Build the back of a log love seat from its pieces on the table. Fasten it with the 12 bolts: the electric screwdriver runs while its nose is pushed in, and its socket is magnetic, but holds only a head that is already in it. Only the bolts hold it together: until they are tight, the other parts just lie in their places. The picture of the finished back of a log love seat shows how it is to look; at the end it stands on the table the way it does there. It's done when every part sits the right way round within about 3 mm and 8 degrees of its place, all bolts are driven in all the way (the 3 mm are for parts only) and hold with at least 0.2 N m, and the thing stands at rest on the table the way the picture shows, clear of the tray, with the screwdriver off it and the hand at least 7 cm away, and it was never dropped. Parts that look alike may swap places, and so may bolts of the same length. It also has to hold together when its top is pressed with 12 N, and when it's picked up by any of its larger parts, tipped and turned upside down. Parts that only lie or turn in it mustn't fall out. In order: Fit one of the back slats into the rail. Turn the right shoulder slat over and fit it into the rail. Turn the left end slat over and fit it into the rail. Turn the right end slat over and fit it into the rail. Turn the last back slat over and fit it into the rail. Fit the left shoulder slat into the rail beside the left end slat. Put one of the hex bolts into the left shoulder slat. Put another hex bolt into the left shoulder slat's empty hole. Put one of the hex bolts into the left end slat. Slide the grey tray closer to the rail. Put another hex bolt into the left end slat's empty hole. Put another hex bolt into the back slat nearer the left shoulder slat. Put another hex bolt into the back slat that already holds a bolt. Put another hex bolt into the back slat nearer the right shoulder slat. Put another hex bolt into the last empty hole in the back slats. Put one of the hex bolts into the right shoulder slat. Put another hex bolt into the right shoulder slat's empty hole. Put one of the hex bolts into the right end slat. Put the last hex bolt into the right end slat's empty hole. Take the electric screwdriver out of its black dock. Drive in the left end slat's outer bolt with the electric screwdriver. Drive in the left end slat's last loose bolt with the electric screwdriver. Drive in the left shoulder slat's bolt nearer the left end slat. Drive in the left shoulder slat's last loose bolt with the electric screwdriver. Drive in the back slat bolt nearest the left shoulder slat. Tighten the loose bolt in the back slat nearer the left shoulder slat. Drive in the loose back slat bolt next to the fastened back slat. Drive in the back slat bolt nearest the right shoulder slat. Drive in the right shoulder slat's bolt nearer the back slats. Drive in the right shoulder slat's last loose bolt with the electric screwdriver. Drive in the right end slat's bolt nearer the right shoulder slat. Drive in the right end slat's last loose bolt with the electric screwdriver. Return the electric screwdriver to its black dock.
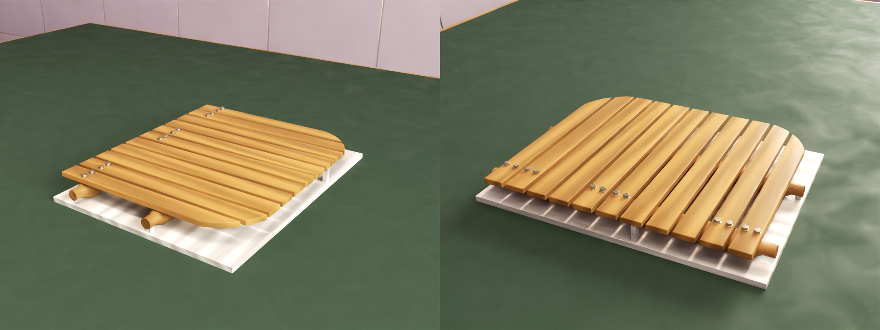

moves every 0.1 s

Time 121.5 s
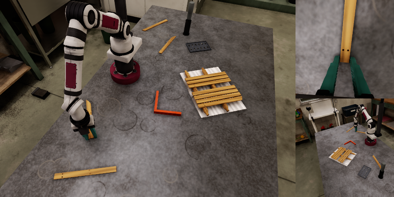C551 R437682342500600500597500526025

hold
R500501500500500500497
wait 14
R500499500
R500495500
R500491501
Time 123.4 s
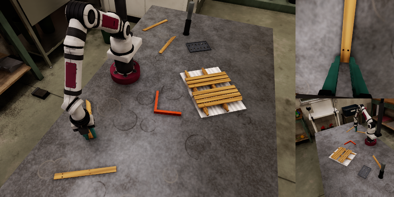C551 R437681342500600500597500526021

R500487503501500500500
R499485508504502502500
R498485516509504505500
R496487526514506509500
R491489534517509514500
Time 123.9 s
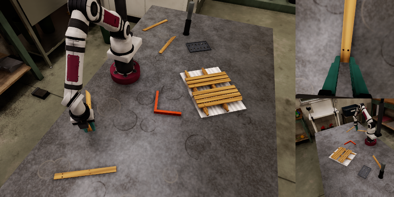C551 R437673349493599512598504521021

R486490539519512520500
R482488540520513525500
R478483534517513530500
R475478525512512534500
R475474516507510537500
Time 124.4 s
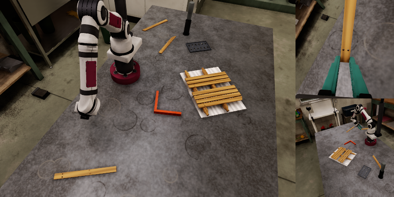C551 R427666367457578545589545505021

R476471508502508538500
R479470501497505538500
R482470494493502538500
R486470489489500537500
R491470485485498536500
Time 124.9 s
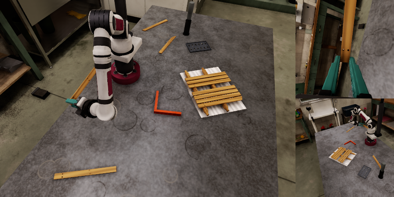C551 R416650367421540546541591492021

R496471482482496534500
R500473480479494532500
R504475478477491530500
R508476477475489528500
R511479478473488525500
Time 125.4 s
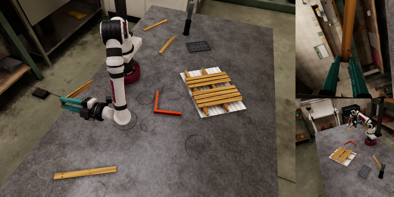C551 R417636356404503527490589455021

R513481479472486523500
R517484479472485521500
R520486479471484518500
R521488481470482516500
R522491483470481514500
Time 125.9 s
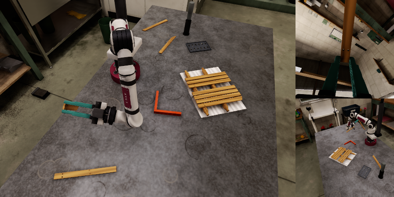C551 R426627345403476506484545412021

R521496485472481511500
R519502487476483508500
R517507491481486504500
R516512495486490500500
R517515498492494495500
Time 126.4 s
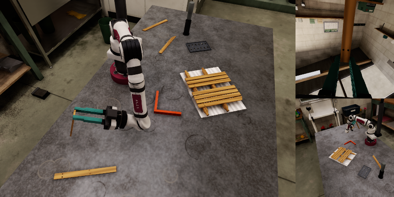C551 R435628339407464493506505400021

R519516500498497489500
R522516501501499483500
R525516502502500478500
R528516503502500475496
R530518504503500473509
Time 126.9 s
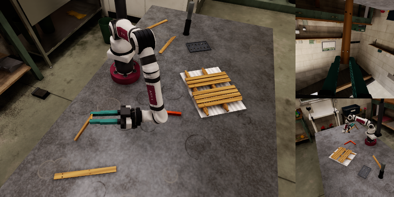C551 R449637339401495490510500401022

R531521504504500471509
R530524503504500470500
R528526502504500469500
R526528503504501468500
R524529503504501467500
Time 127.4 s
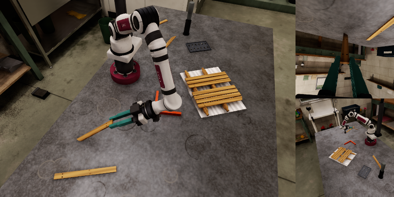C551 R465650341412547491510500400022

R521530502504500467500
R518531502504500467500
R516532502504500466500
R514533502504500466500
R511532501503500467500
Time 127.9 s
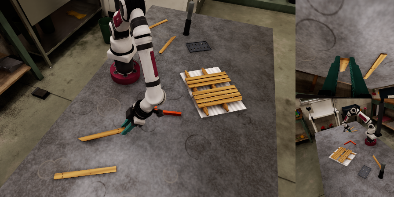C551 R475668342455589496510501400022

R508529501503500469500
R506525500502500473500
R504520499501500479500
R501514499501499485500
R500509500501499491500
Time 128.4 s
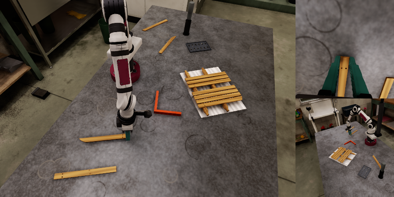C551 R478680342496600500510500400022

R500506500500500495500
hold
R499501501
hold
R500500500
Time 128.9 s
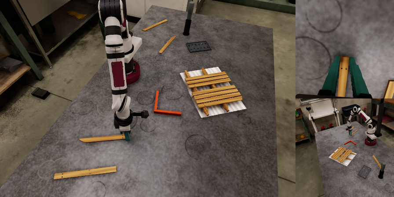C551 R478681342501600500510500400022

hold
hold
R500500500500500500515
R500500500500500500513
hold
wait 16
